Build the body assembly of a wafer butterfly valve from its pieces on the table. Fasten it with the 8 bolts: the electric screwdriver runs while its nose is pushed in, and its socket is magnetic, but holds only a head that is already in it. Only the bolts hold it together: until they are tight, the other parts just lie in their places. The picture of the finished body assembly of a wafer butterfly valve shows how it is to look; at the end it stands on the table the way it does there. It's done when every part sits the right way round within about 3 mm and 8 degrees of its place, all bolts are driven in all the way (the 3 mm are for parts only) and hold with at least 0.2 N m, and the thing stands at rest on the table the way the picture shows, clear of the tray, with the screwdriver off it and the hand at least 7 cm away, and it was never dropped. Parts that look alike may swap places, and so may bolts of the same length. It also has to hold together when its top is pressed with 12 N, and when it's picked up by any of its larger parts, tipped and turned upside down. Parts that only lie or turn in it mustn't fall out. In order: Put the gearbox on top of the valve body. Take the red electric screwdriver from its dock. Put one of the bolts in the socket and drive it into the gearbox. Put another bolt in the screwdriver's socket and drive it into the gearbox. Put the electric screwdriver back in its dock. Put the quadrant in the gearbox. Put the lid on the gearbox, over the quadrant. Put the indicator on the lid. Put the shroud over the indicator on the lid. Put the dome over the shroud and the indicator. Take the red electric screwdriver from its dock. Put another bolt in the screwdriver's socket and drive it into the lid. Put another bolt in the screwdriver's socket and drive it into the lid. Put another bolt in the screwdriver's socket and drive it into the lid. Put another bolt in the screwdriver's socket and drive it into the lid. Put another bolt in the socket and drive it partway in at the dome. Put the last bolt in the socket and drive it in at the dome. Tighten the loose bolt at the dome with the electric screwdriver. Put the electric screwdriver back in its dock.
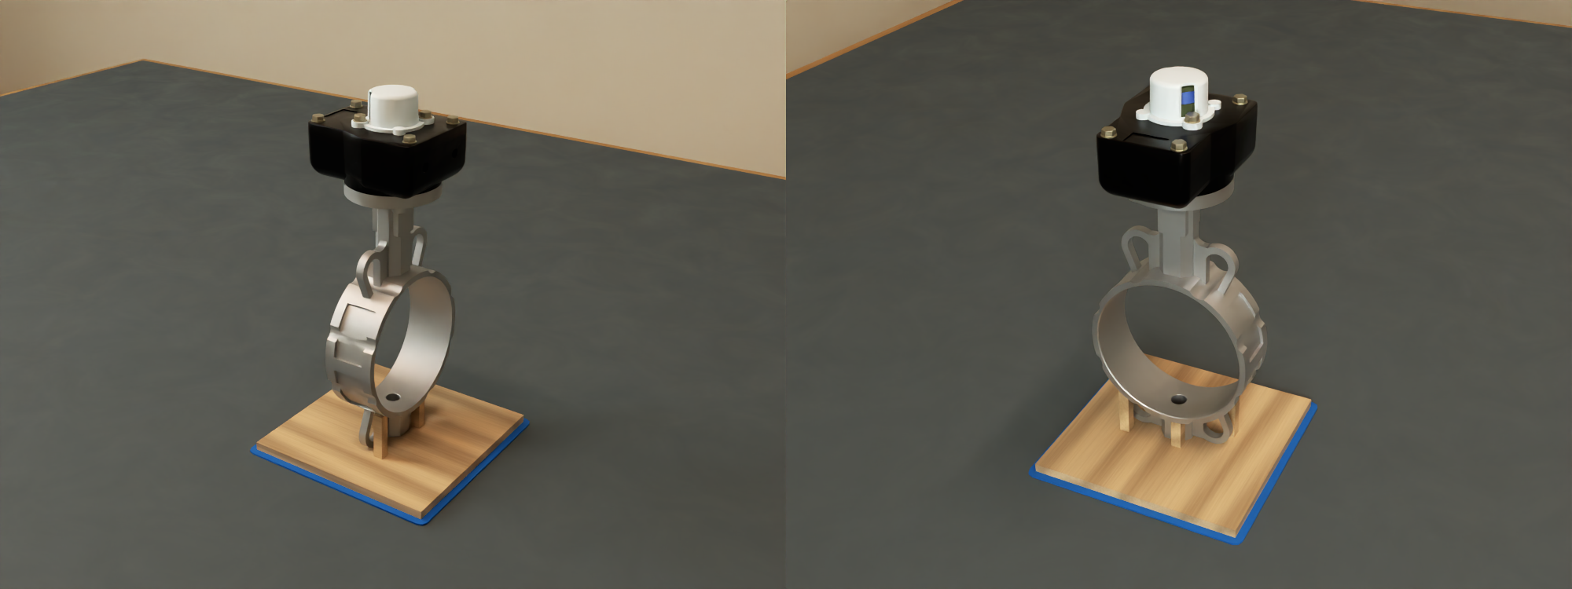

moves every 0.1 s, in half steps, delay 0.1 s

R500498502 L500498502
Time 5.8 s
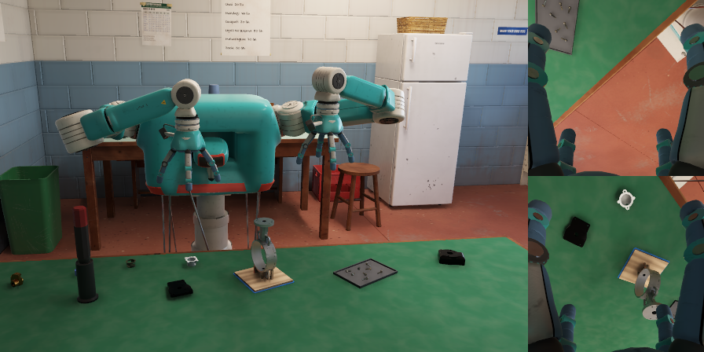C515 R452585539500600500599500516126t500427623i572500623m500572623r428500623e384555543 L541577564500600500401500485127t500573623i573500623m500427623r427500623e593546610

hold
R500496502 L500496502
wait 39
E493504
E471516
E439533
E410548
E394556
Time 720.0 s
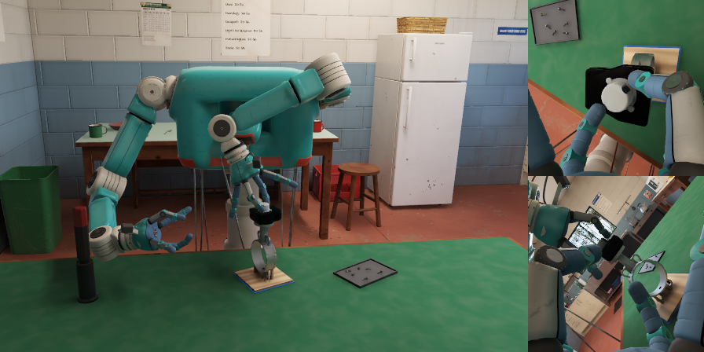C515 R452610518596475491526595516041t500473624i592500613m500527624r406500611e381605590 L499598530548587487473500404034t500524624i596500609m500476623r408500612e538520551

Rt500461499i483500509m500541499r519500511
Rt500470497i486500507m500533496r516500509
Rt500481495
Rm500509497r505500502
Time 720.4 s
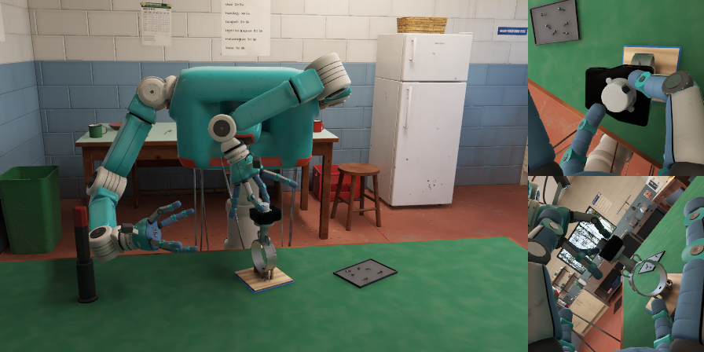C515 R452610518596475491526595516125t500431624i573500623m500569624r425500622e381605590 L499598530548587487473500404034t500524624i596500609m500476623r408500612e538520551

Rt500496499
Rt500499500
hold
Lt500504501m500496501
Lt500518504m500482504
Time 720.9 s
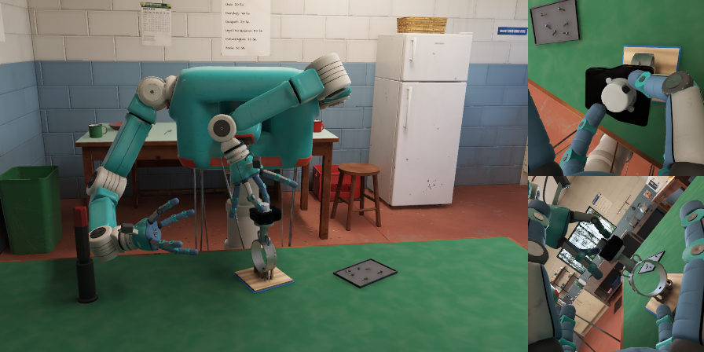C515 R452610518596475491526595516126t500427623i572500623m500572623r427500623e381605590 L499598530548587487473500404034t500524624i596500609m500476623r408500612e538520551

Lt500534503m500465503
Lt500541499m500457499
Lt500531497m500465496
Lt500520496
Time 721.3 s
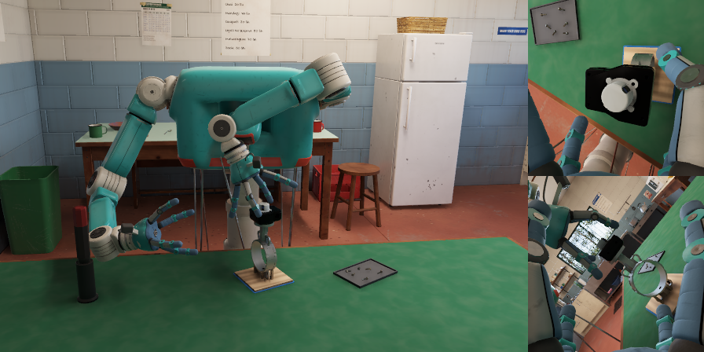C515 R452610518596475491526595516126t500427623i572500624m500572623r427500623e381605590 L499598530548587487473500404105t500560627i596500609m500442627r408500612e538520551

hold
hold
Lt500501499
hold
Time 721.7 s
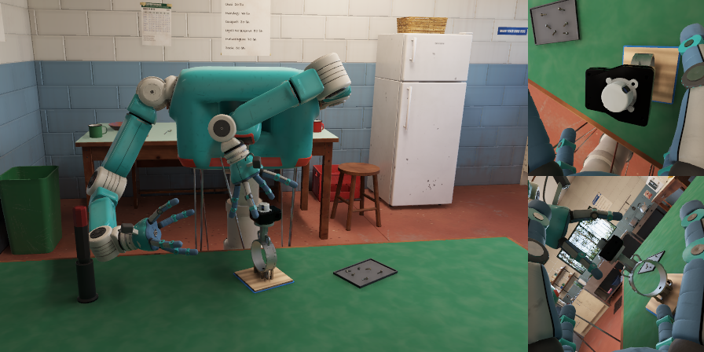C515 R452610518596475491526595516126t500427623i572500624m500572623r427500623e381605590 L499598530548587487473500404127t500573623i596500609m500428623r408500612e538520551

hold
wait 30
R498496502t500503500i497500500m500496500r504500500 L498494502
R490488514498498513500t500512500i489500500m500488500r512500500 L492480503
R481480528497496527500t500512500i489500500m500488500r512500500 L491466506t500496500m500503500
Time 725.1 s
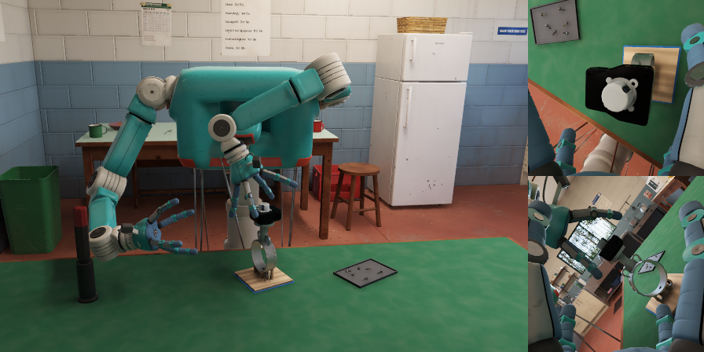C515 R451609518597476491526595516126t500429623i571500624m500570623r430500623e381605591 L499598530548587487473500404127t500573623i596500609m500428623r408500612e538520551

R476472537496494533500t500510500i490500500m500489500r511500500 L522464510501500506500t500487500m500512500
R477470541494494536500t500507499i490500499m500489499r511500499 L562468516504500513500t500487500
R480472538494494538500t500506500i490500500m500489500r511500500 L592470514505498519500t500489500m500511500
R478474538494494538500t500505500i490500500m500488500r512500500 L604474516505496519500t500493500m500510499e633464515
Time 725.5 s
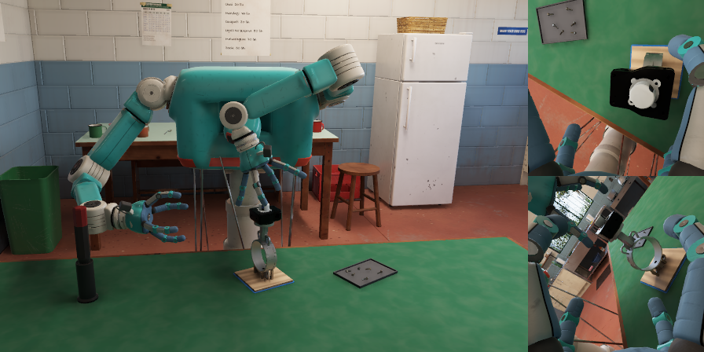C515 R447605526600501495500599512100t500442623i557500624m500556623r444500623e367598594 L506591532542590488473500404110t500561623i596500609m500438624r408500612e547515551

R474472537494492538500t500506500i489500500m500488500r513500500 L605482520505498519500t500495500m500511500
R471472533494492538500t500507500i489500500m500488500r512500500 L602494525505498519500t500495500m500511500
R473472529494494538500t500508500i489500500m500494500r506500500 L599518521505498519500t500495500m500512500
R474474527496494537500t500508500i496500500m500495500r505500500 L596540514505498517500t500493500m500512497
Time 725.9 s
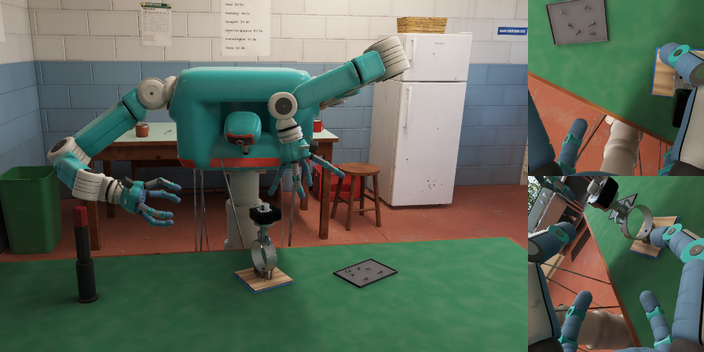C515 R441601533596529500472596508080t500450623i545500624m500542623r458500623e353584595 L528589536528596492475500403091t500554623i596500609m500450623r408500612e575510556

R473474521496494537500t500508500i495500500m500496500r504500500 L585558511505498515500t500492500m500512494
R470474513494494538500t500509500i496500500r503500500 L573568511504498513500t500492500m500512490
R467474506494492538500t500501500i492500499m500493499r507500499 L563578513502498514500t500492498m500512490
R464476500496492537500t500505499i487500497m500488498r511500498 L559582514502498512500t500493496m500511493
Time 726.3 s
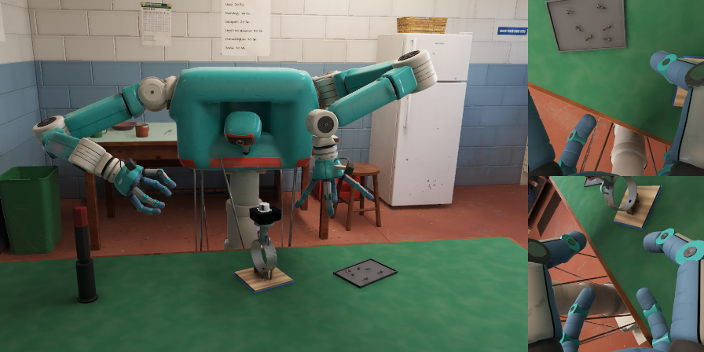C515 R435597537584554502446584503066t500459623i539500624m500538623r462500623e345568593 L546603539517599496476500403067t500545623i596500609m500465616r408500612e596517564

R464476490494494538500t500508498i485500496m500486497r515500497 L561584512502500512500t500491493m500511497e546542528
R462476482494494536500t500503500i503500501m500503501r497500501 L563582509502500512500t500489490m500510499r496500496
R456476469494494538500i508500502 L565584509502498512500t500487492m500513500
R450480456496494537500i510500502m500510502 L563586511504498511500m500512500
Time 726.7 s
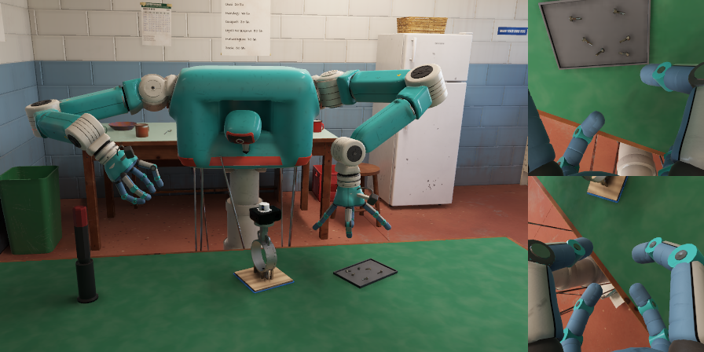C515 R426593534566575503425566497053t500464622i530500622m500530622r470500622e343554588 L559622541508600498477500403043t500533615i596500609m500477611r408500612e607527570

R448476446496494537500 L552580509502500510500t500493498m500506500
R448474444494494538500 L540574507501500508500t500495499m500506499
R449474444494494538500 L523562504501500506500t500495499
R451476442494494538500 L511550502t500494500
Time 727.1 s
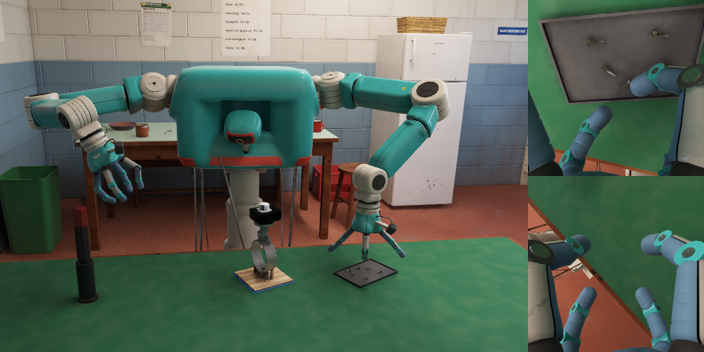C515 R413588521539592503409539491062t500462623i537500623m500537623r463500623e347547576 L569641543500600501477501403023t500523611i596500609m500487611r408500612e612539575

R451476442494494538500 L502528502t500488500
R449478442494494538500 Lt500498499i499500501m500503498r496500497e495502495
R449478442494494538500 Lt500497497i496500503m500507496r499500499
R449484444494494538500 Lt500497497i495500504m500509495r502500502
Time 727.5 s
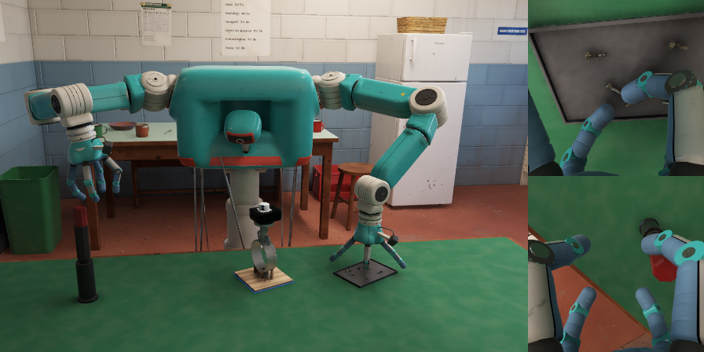C515 R403585509516599501402516486062t500462623i538500623m500538623r463500623e352544569 L569645543500600501477501403014t500516611i596500609m500489610r407500611e612542575

R467506461497496527500 Li495500504m500507496r506500504
R487526482498498513500 Lt500497499i495500504r505500504
R495522497499498504500 Lt500498499i495500504m500501499r505500504
R498508502 Li494500504r506500504
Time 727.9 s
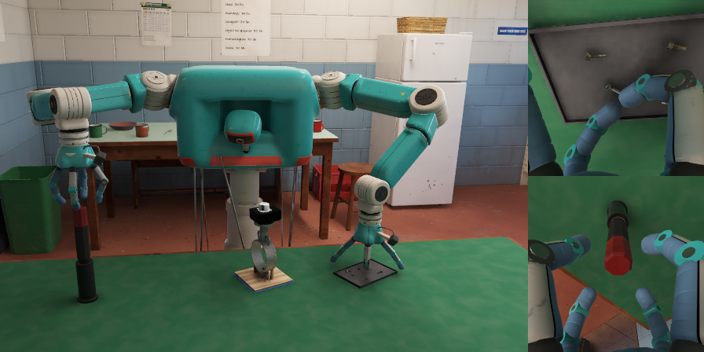C515 R396588502500600499402500483062t500462623i538500623m500538623r463500623e356543563 L569645543500600500477501403003t500513608i589500614m500497606r411500615e611542575

Lt500499500i494500504
Li494500504r503500502
Li494500503m500500501r504500502
Lt500499503i510500493m500492505r491500494
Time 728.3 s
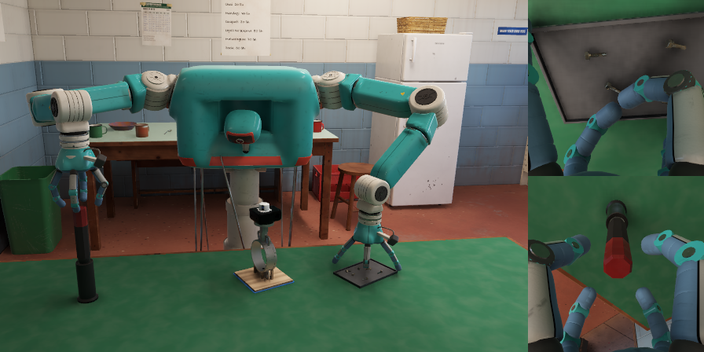C515 R396588502500600499402500482062t500462623i538500623m500538623r463500623e356543563 L569645543500600500477501403002t500512608i584500618m500497606r416500618e611541575

Li511500492r490500493
Lm500493504
Li507500494r494500495
Lr496500496
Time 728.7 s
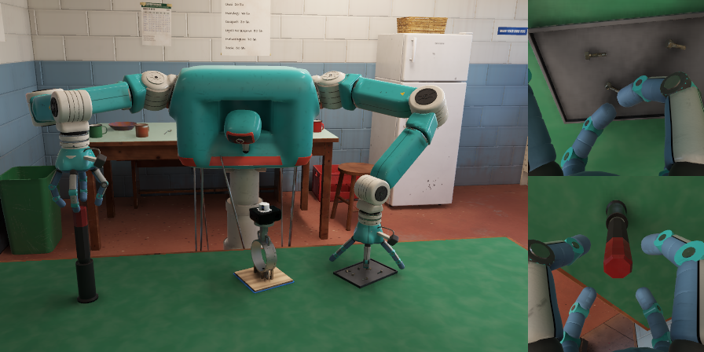C515 R396588502500600499402500482062t500462623i538500623m500538623r463500623e356543563 L569645543500600500477501403008t500511611i593500611m500490610r407500612e611541575

Lr497500497
hold
Lr498500498
hold
hold
Lr498500498
Lr496500496
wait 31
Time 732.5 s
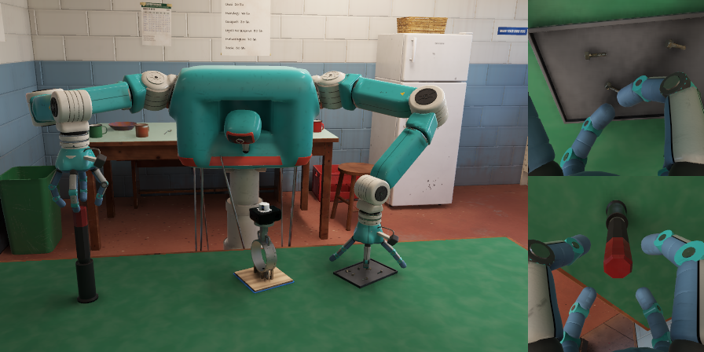C515 R396588502500600499402500482062t500462623i538500623m500538623r463500623e356543563 L569645543500600500477501403009t500511611i596500608m500489611r408500612e611541575

hold
hold
hold
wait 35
R500502500 L500498500500496500500
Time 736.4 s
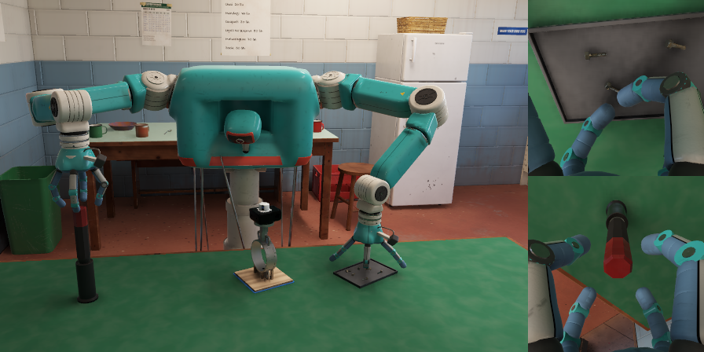C515 R396588502500600499402500482062t500462623i538500623m500538623r463500623e356543563 L569645543500600500477501403009t500511611i596500608m500489611r408500612e611541575

R498520498 L500504498498486500500
R498538498500502500500 L500508498498480500500
R496554501 L500508498498484500500
R496562503 L502508498498492500500
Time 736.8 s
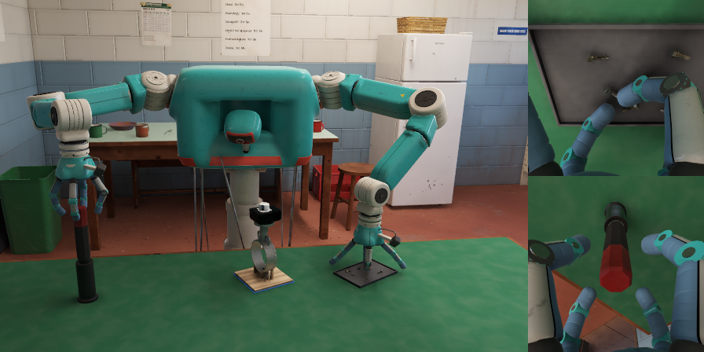C515 R396596501500600499401500483062t500462623i538500623m500538623r463500623e357547563 L569647542500600499488499401009t500511611i596500608m500489611r408500612e611543575

R498562502 L502510502500496500500
R500552502 L500510502
R500538502
R498524500 Lt500501501
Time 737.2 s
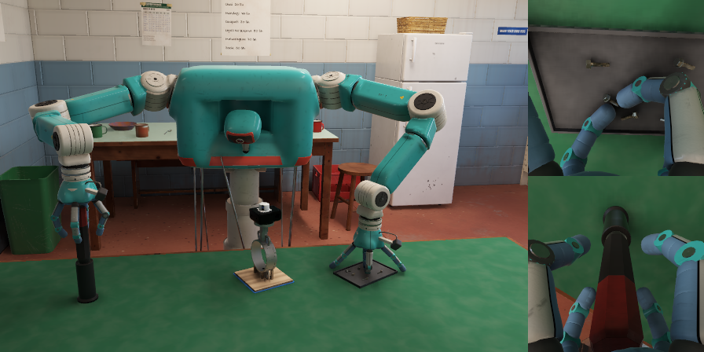C515 R396607502500600499401500483062t500462623i538500623m500538623r463500623e357552564 L570649542500600499490499401008t500510610i596500608m500490610r408500612e611545575

Lt500501502m500499502
R500500502
Lm500498502
Lt500502502m500498502
Lm500498503
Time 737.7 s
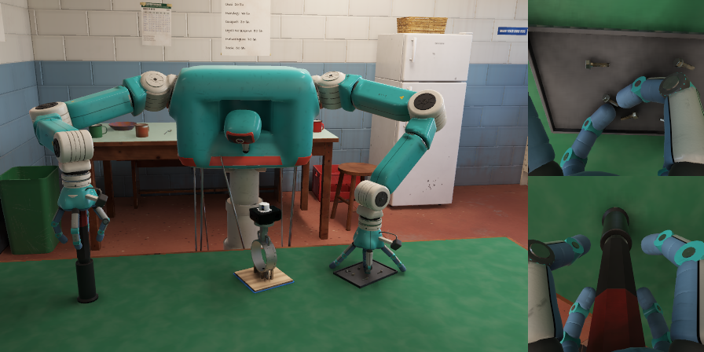C515 R395610502500600499401500483062t500462623i538500623m500538623r463500623e357553564 L570649542500600499490499401008t500510610i596500608m500490610r408500612e611545575

Rt500507500i493500500m500493500r507500500 Lt500502503
Rt500512500i488500500m500488500r513500500
Rt500512500i488500500m500488500 Lt500503503m500497503
Rt500512500i488500500m500487500r513500500
Rt500512500i488500500m500487500r513500500
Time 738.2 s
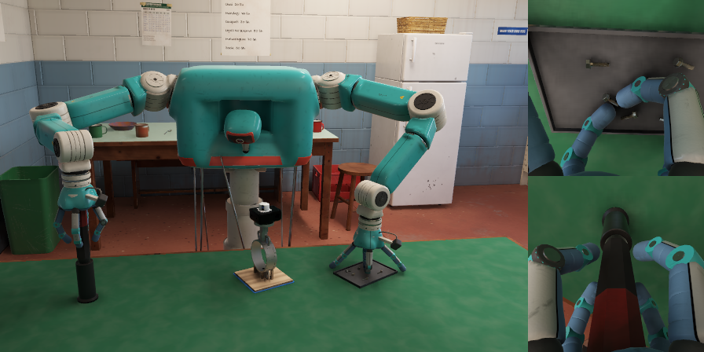C515 R395610502500600499401500483041t500473623i528500623m500527623r473500624e357553564 L570648542500600499490499401007t500510611i596500608m500490611r408500612e611545575

Rt500512500i488500500m500487500r512500500
Rt500506500i492500500m500494500r507500500 Lm500496503
Rt500503498i496500498m500495498r505500498 Lt500504503
R500498500t500512493i484500491m500483490r517500490
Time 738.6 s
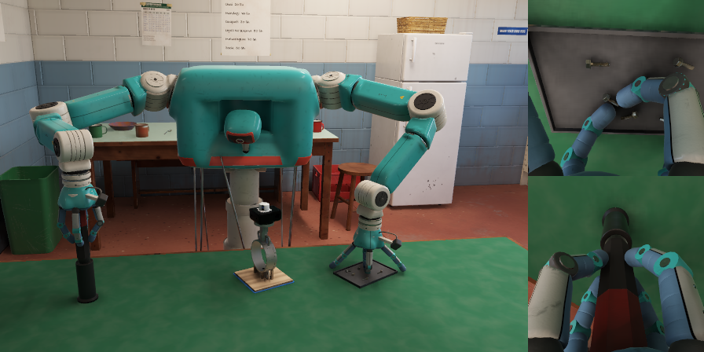C515 R396610502500600499401500483024t500482625i520500625m500519625r482500625e357553564 L570648542500600499490499401007t500510611i596500608m500490611r408500612e611545575

Rt500519488i474500483m500473482r527500482
Rt500523486i469500479m500469478r531500478 Lm500495504
Rm500470479r530500479
Lt500504504
Lt500505504
Rm500470480
hold
Lm500494504
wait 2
